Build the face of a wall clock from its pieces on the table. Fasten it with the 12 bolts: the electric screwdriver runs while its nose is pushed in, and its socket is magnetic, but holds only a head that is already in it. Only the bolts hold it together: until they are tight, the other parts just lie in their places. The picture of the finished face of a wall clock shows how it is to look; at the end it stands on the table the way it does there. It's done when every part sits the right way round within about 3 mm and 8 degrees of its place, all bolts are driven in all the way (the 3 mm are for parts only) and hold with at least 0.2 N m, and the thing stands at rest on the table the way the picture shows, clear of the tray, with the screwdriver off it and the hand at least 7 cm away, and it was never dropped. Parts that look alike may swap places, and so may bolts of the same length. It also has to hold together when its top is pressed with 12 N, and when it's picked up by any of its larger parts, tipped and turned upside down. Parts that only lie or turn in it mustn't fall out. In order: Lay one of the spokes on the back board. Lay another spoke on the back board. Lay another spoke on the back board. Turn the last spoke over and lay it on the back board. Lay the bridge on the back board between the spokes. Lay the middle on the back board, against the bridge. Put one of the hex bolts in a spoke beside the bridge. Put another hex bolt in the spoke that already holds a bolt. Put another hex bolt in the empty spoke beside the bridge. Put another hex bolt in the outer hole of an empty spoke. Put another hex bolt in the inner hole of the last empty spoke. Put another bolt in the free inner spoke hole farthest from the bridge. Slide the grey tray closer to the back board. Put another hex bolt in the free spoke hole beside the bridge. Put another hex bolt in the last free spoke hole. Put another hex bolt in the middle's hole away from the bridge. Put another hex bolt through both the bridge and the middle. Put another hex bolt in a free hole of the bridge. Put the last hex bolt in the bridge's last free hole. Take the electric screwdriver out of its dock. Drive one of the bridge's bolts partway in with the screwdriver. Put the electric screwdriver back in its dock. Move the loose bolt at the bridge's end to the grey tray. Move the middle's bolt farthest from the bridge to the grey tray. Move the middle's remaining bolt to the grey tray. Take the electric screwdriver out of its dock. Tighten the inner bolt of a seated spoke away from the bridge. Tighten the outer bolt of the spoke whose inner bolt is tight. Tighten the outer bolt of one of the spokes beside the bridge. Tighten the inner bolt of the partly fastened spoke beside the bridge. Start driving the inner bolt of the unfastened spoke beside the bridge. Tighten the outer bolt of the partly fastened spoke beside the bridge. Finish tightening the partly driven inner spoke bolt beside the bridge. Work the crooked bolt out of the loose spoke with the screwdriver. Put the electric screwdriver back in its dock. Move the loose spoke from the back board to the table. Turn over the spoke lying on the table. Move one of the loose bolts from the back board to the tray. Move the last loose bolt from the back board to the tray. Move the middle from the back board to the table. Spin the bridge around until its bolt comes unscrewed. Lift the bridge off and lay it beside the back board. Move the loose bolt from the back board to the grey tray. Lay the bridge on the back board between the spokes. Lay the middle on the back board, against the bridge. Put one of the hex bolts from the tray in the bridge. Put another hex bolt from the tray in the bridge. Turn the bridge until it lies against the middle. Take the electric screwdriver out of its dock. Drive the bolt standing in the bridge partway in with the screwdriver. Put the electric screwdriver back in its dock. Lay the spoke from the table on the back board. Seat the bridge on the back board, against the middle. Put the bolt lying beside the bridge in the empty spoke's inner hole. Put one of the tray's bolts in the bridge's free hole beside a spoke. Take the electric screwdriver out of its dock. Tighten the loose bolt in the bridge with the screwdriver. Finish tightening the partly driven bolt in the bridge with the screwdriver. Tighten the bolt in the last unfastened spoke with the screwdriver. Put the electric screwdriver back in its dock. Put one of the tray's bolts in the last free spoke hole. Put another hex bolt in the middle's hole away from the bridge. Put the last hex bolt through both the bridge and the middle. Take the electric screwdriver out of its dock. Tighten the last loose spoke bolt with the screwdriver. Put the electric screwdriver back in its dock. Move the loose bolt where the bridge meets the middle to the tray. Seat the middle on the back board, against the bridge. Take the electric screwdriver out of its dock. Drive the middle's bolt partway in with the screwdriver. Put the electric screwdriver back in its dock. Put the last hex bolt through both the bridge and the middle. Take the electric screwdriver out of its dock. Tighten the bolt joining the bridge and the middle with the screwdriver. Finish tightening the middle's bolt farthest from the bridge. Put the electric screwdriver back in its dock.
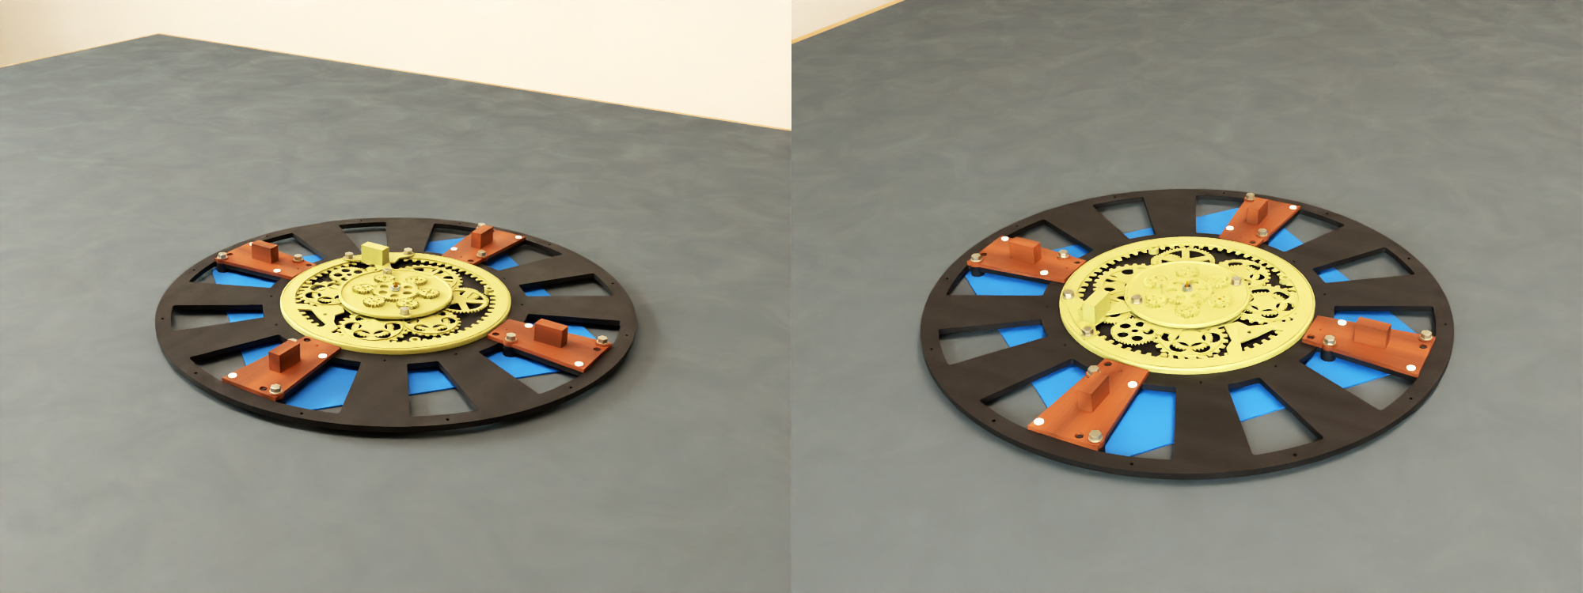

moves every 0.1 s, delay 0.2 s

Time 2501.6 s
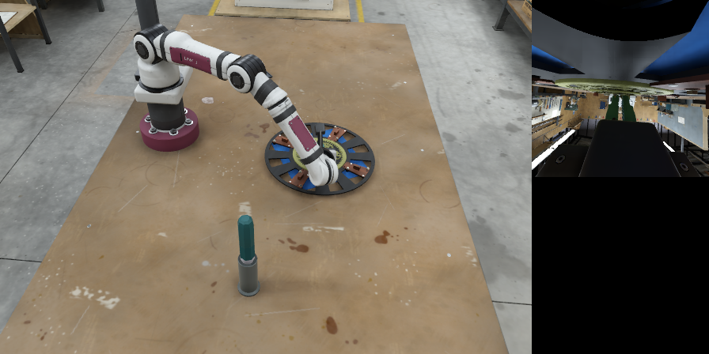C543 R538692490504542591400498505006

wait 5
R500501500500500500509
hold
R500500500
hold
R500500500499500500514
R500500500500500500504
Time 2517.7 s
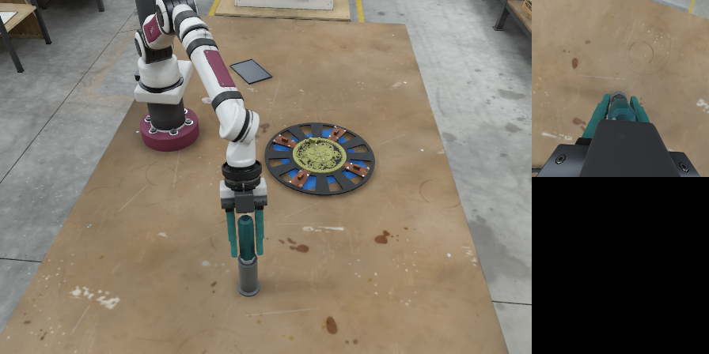C543 R494664374503594465401499489030

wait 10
R500497500
R500493500
R499484500
R499474500
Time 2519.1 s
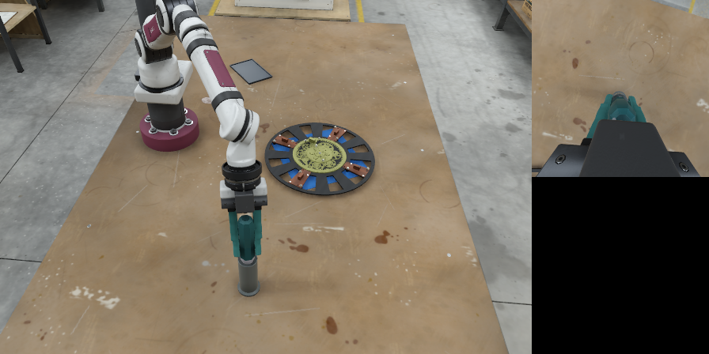C543 R494664374503594465401500489029

R499465500
R500459499
R501457499
R500459499
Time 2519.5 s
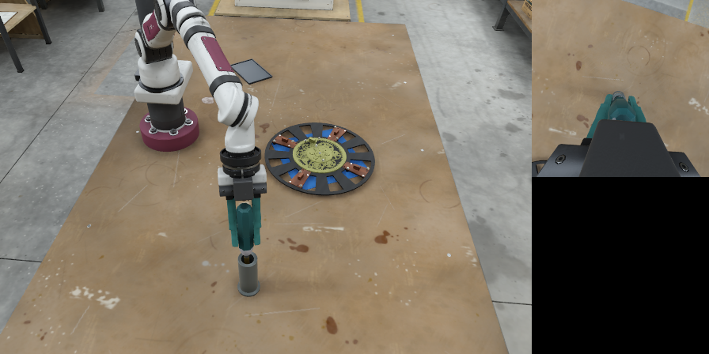C543 R493655374503594465401499489029

R500467500
R500476500
R501487500
hold
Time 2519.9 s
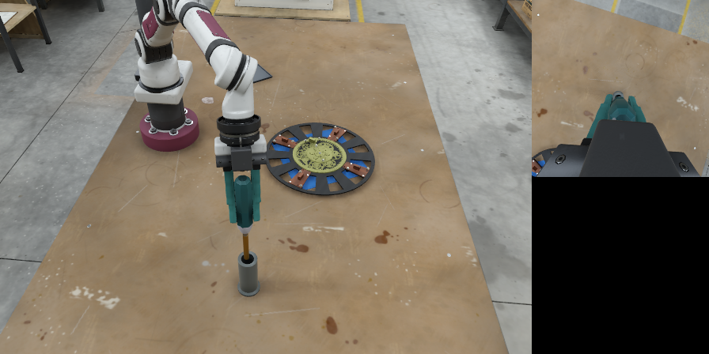C543 R493638374503594465401499489029

R500499500
R500499500
hold
hold
hold
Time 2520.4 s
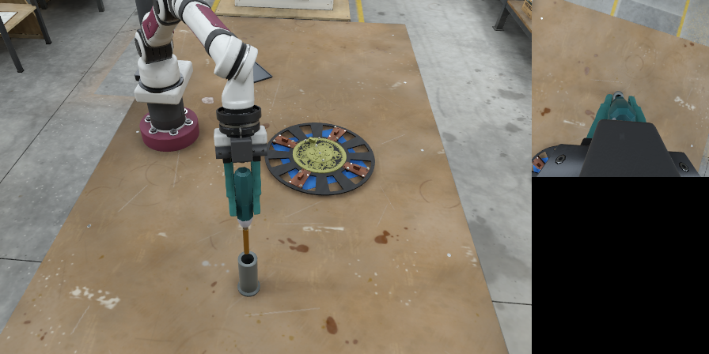C543 R493635374503594465401499489029

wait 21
R502499504500497500500
R506500509500493500500
R513502520500486500500
R520503533500479500500
R525504543501473500500
R526506547501470501500
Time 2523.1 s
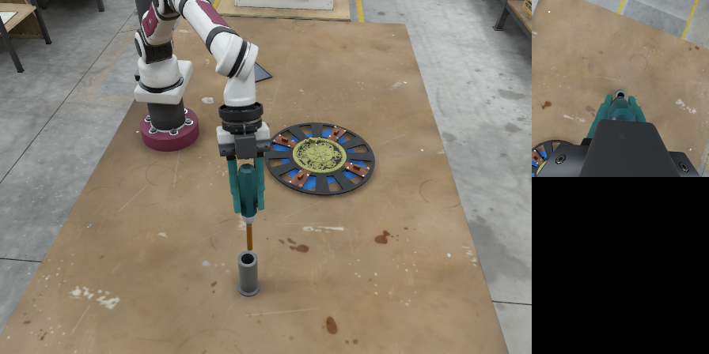C543 R495635376506593465402499482029

R527507548501469501500
R527508550501468500500
R526507550502467500500
R524506549501467500500
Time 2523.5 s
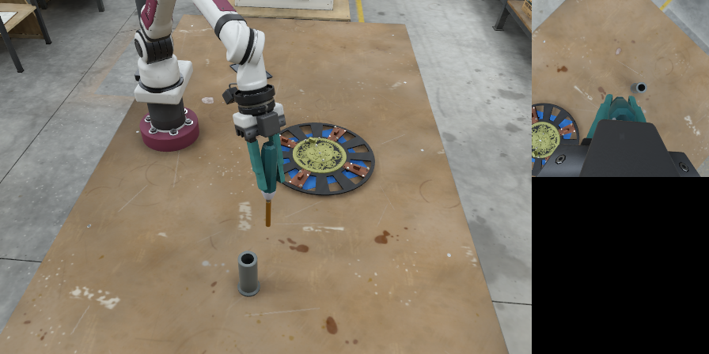C543 R507638396520593470419498442029

R523506549501467500500
R522506550501466500500
R521507552501466500500
R520508552501466500500
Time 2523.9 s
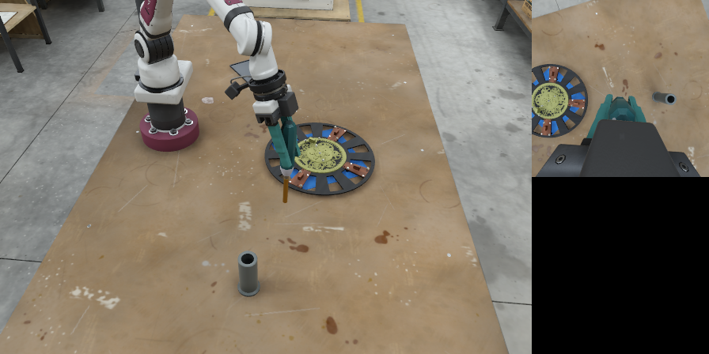C543 R517641417531593482454498411028

R519508552501465500500
R518508552501465500500
R517509552501464500500
R515509551501464500500
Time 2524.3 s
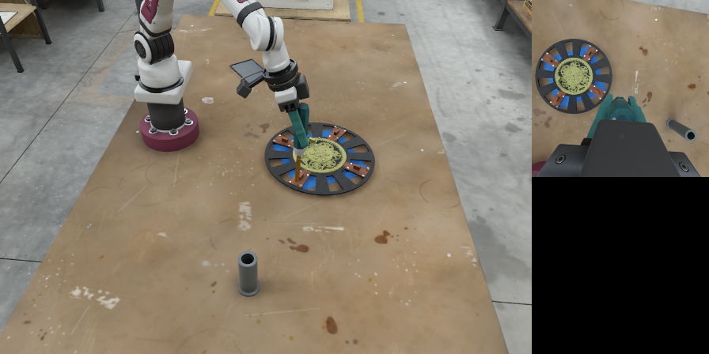C543 R525645438535594499502498400028

R515510550501464500500
R515511550501464500500
R515511552501463500500
R514511552501463500500
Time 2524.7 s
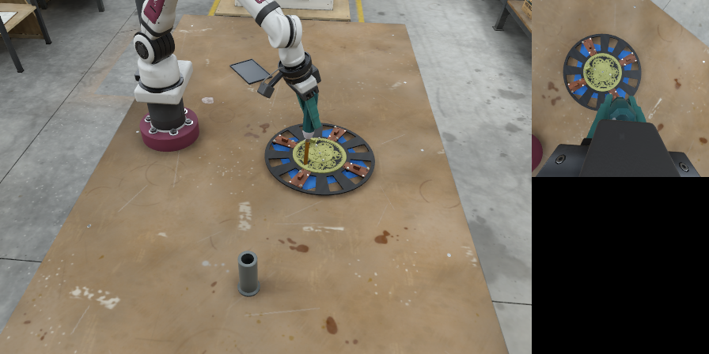C543 R531648457532594514545499411028

R514511552501464500500
R513510550501465500500
R510509541501470500500
R507507529502478500500
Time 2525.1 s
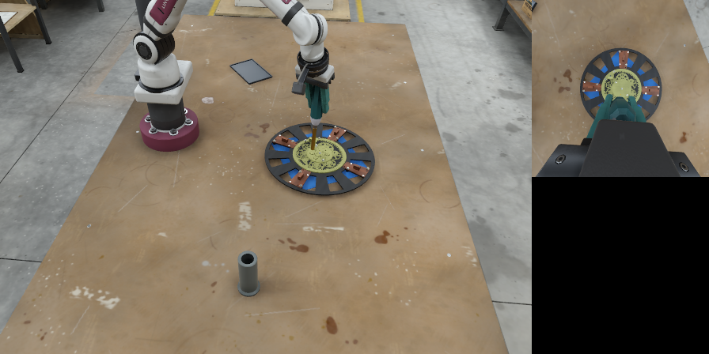C543 R538654481517594529587499451028

R504504517502488499500
R502501507501495499500
R501500502500499500500
hold
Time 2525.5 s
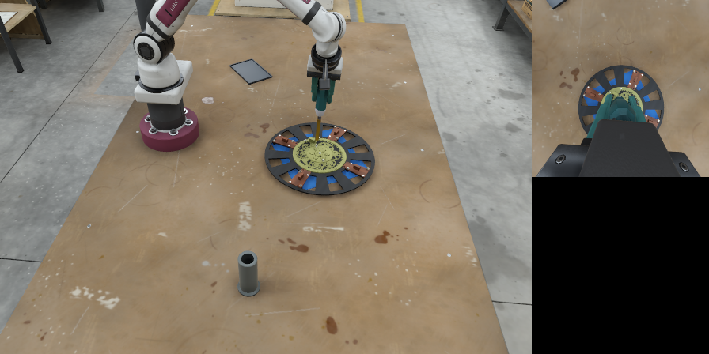C543 R541657495507594535598500482028

R500499500
hold
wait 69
R500500498
R499501496
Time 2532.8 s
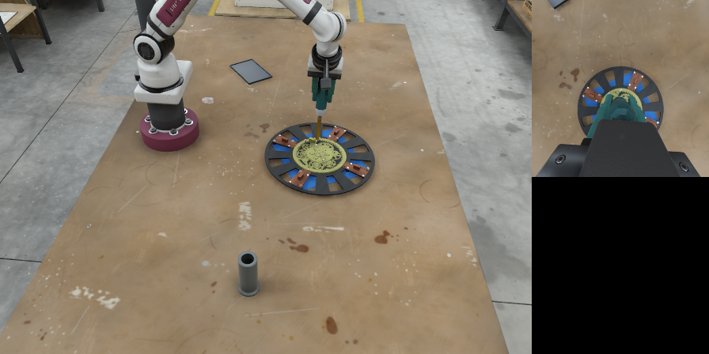C543 R541657495506593535598500482028

R499502495
R499503495
R499503495
R499503496
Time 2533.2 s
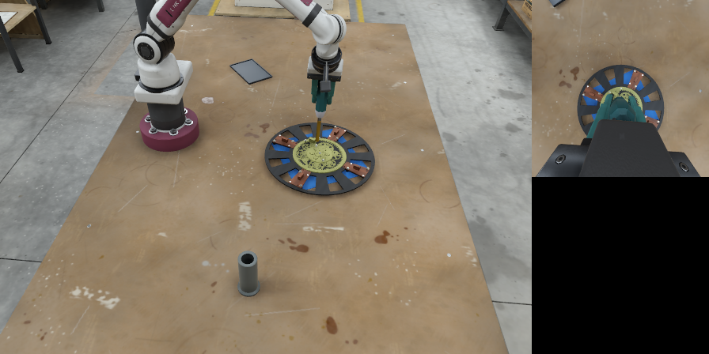C543 R541658494506593535598500483028

R499502498
hold
hold
hold
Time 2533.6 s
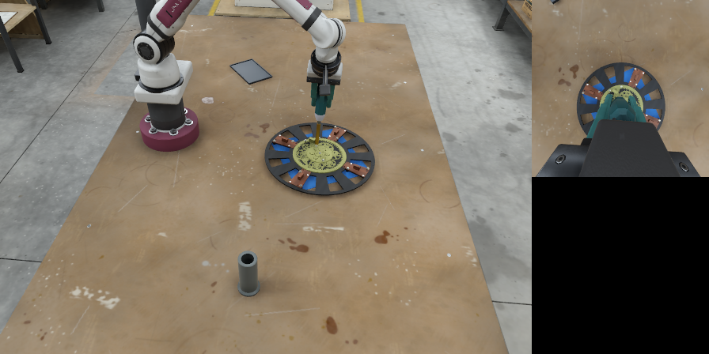C543 R540660492506593535598500483028

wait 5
R500500500
R500501500
R500502500
R500502500
R500502500
hold
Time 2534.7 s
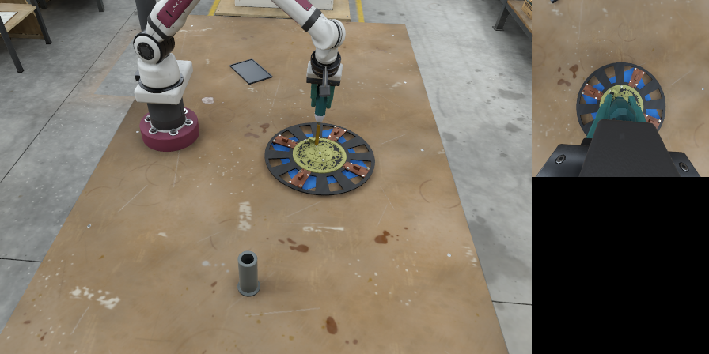C543 R540660492506593535598500482028

hold
R500500499
hold
hold
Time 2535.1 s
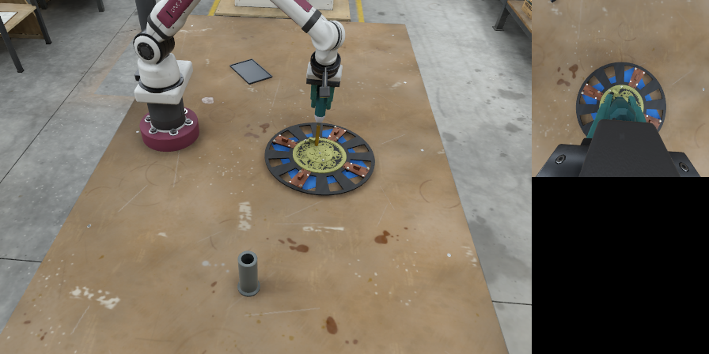C543 R540661492506593535598500482028

R500499500
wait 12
R500500500
R500501500
R500502500
hold
hold
hold
hold
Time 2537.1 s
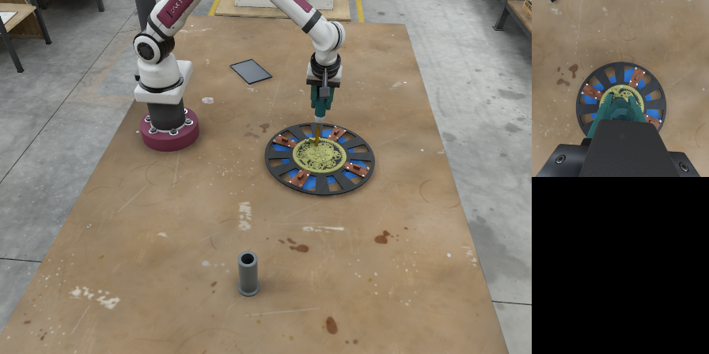C543 R540661492506593535598500482028

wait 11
R500502500
hold
R500503500
hold
R500503500
R500503500
hold
hold
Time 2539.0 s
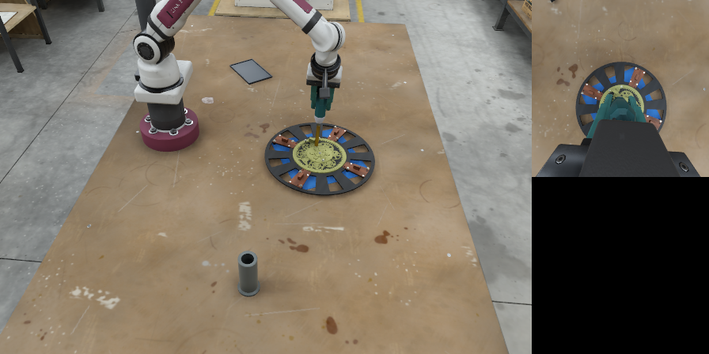C543 R540662492506593535598500482028

hold
R500503500
hold
R500503500
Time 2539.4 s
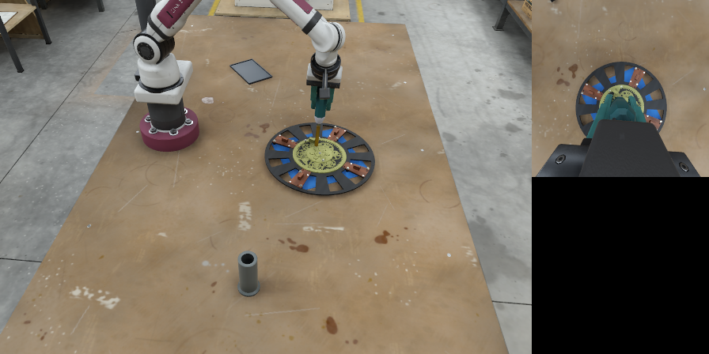C543 R540662492506593535598500482028

hold
hold
hold
hold
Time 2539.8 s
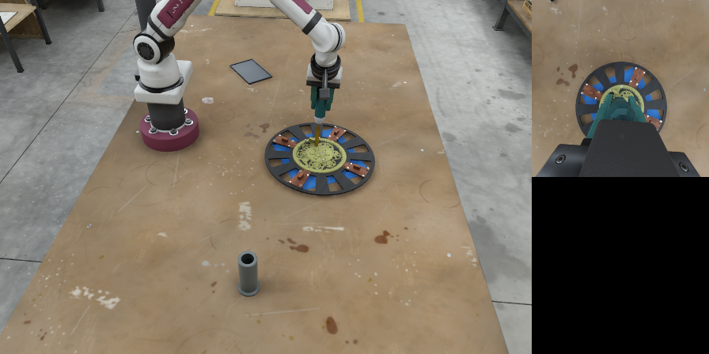C543 R540662492506593535598500482028

hold
hold
hold
R500501500
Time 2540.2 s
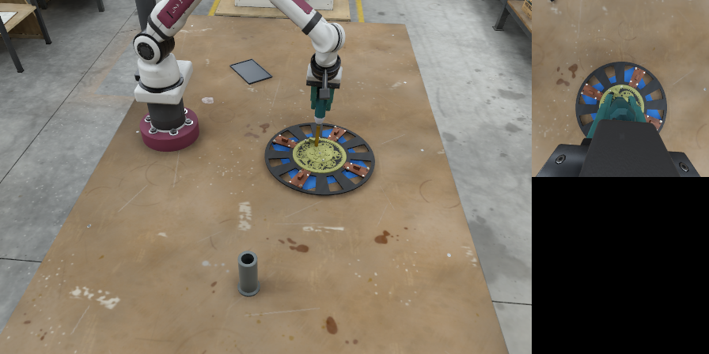C543 R540662492506593535598500482028

R500500500
R500499500
R500499500
R500499500
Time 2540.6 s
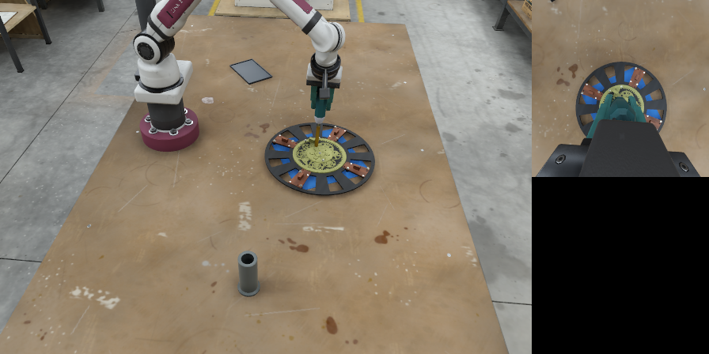C543 R540662492506593535598500482028

hold
hold
hold
hold
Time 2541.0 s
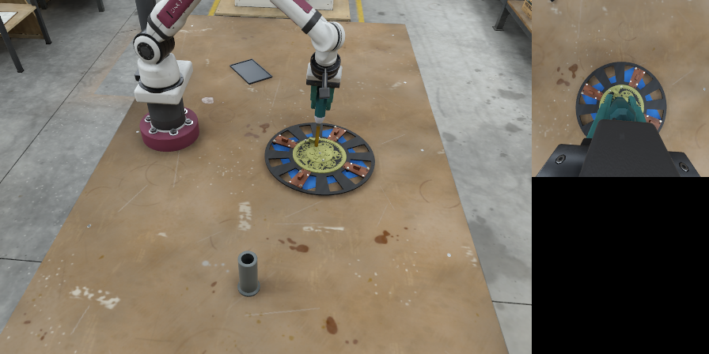C543 R540662492506593535598500482028

hold
hold
hold
hold
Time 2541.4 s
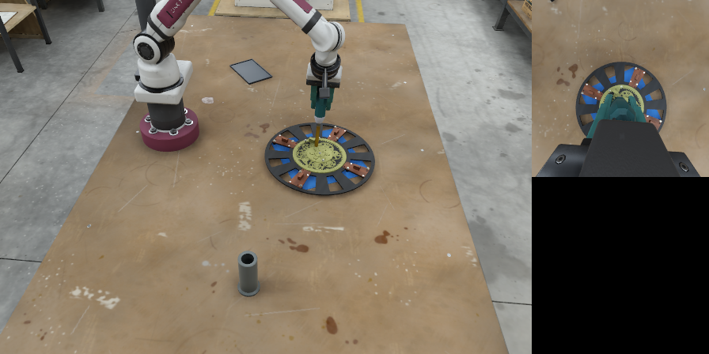C543 R540662492506593535598500482028

hold
hold
hold
hold
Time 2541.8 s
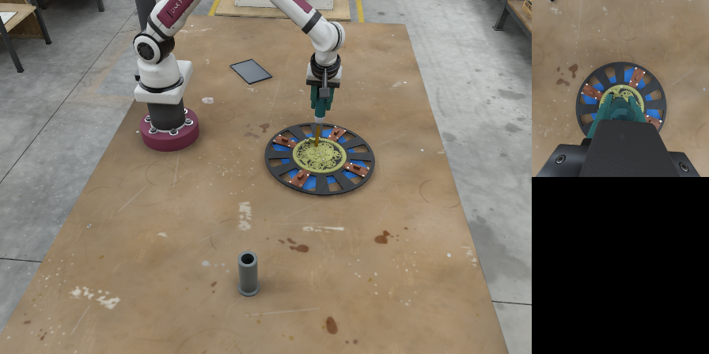C543 R540662492506593535598500482028

hold
hold
hold
hold
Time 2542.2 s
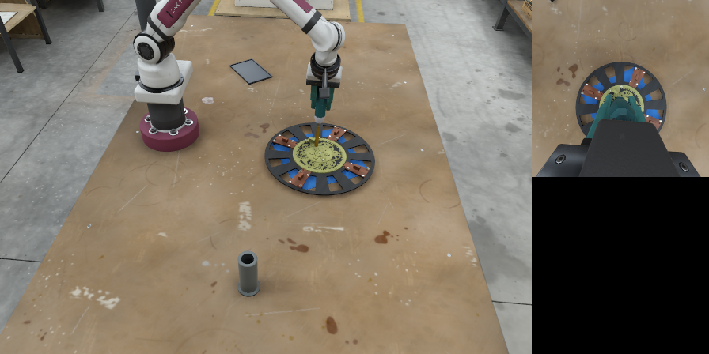C543 R540662492506593535598500482028

hold
hold
hold
hold
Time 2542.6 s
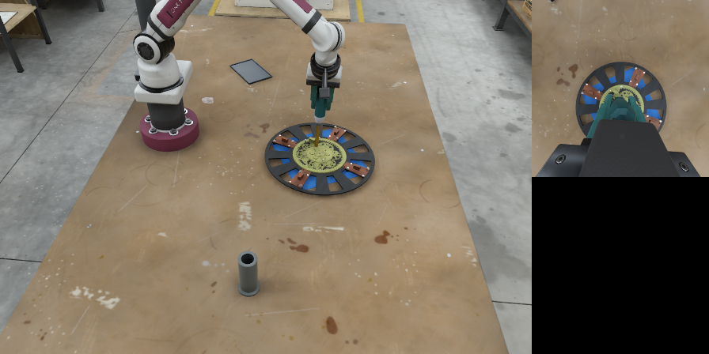C543 R540662492506593535598500482028

hold
hold
hold
hold
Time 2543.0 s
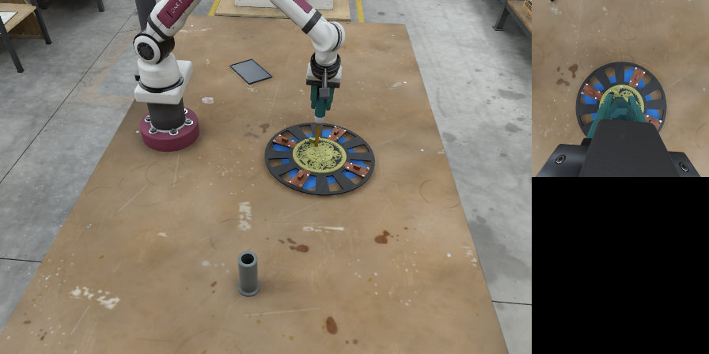C543 R540662492506593535598500482028

hold
hold
hold
hold
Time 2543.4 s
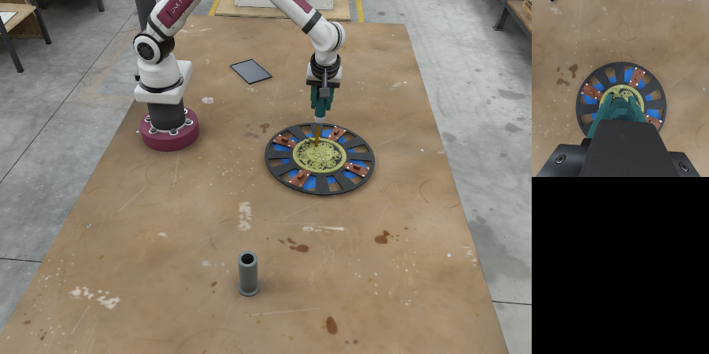C543 R540662492506593535598500482028

hold
hold
hold
hold
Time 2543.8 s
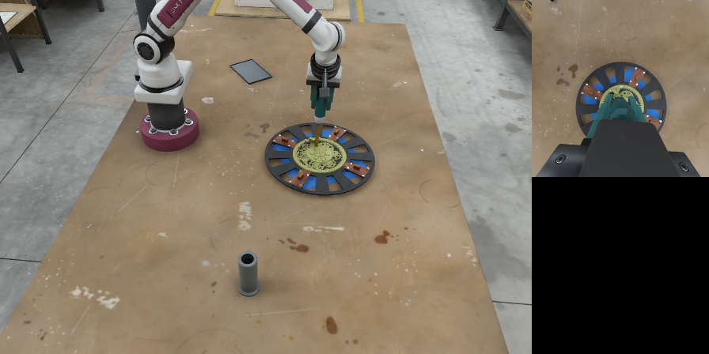C543 R540662492506593535598500482028

hold
hold
hold
hold
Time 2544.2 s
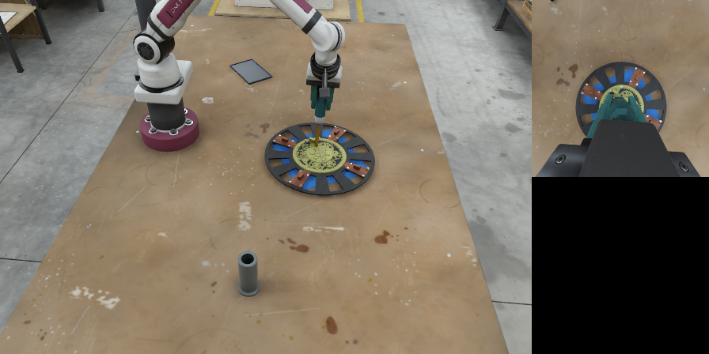C543 R540662492506593535598500482028

hold
hold
hold
hold
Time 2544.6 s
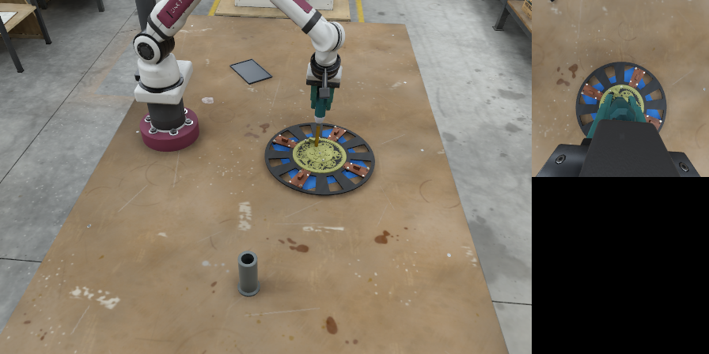C543 R540662492506593535598500482028

hold
hold
hold
hold
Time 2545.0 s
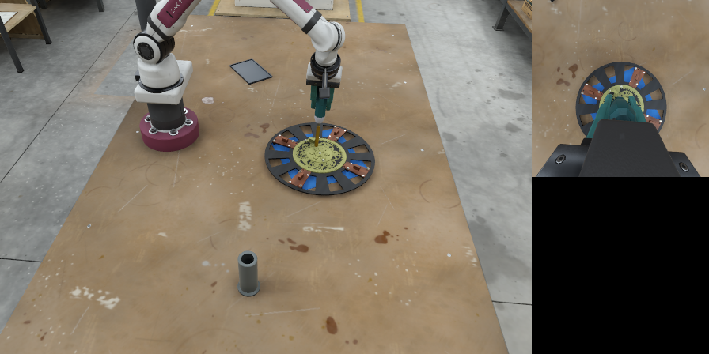C543 R540662492506593535598500482028

hold
hold
hold
hold
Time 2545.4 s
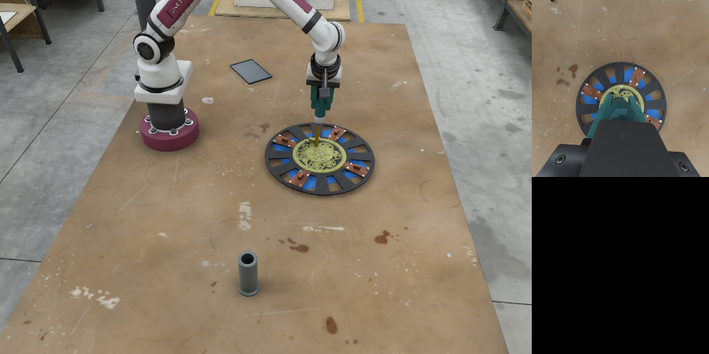C543 R540662492506593535598500482028

hold
hold
hold
hold
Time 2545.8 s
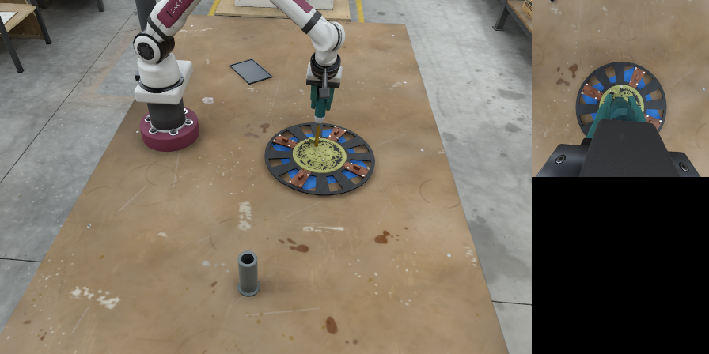C543 R540662492506593535598500482028

hold
hold
hold
hold
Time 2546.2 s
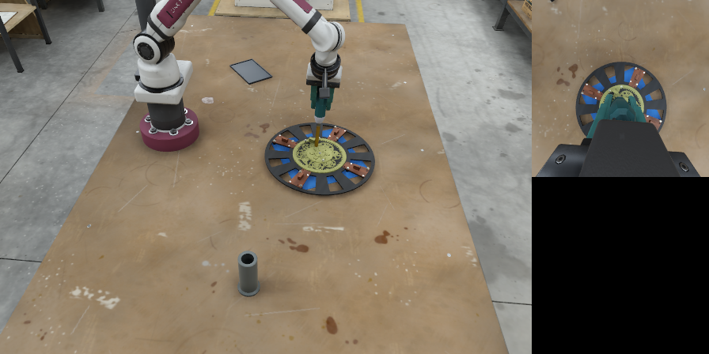C543 R540662492506593535598500482028

hold
hold
R500500500
R500502500
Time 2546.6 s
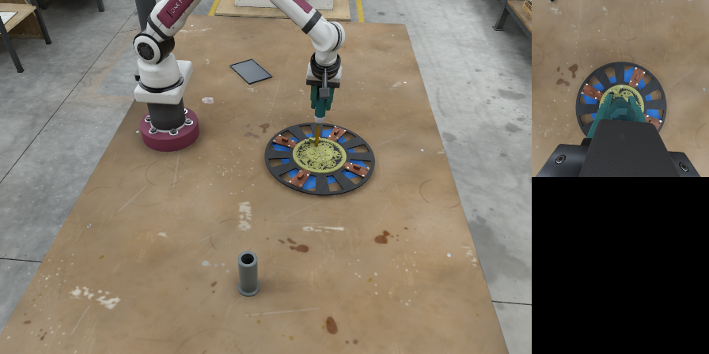C543 R540662492506593535598500482028

R500504500
R500505500
R500504500
R500504500
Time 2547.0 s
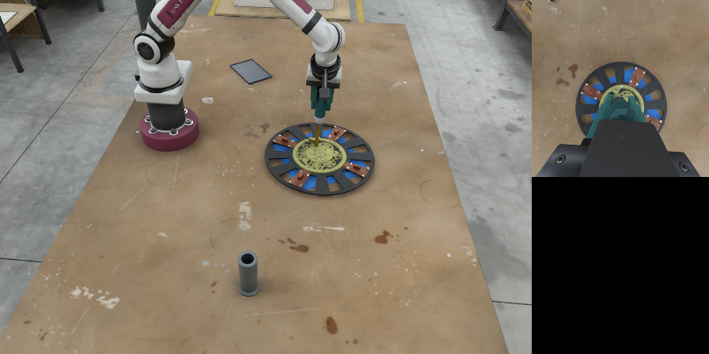C543 R540662492506593535598500482028

R500504500
R500504500
R500504500
R500504500
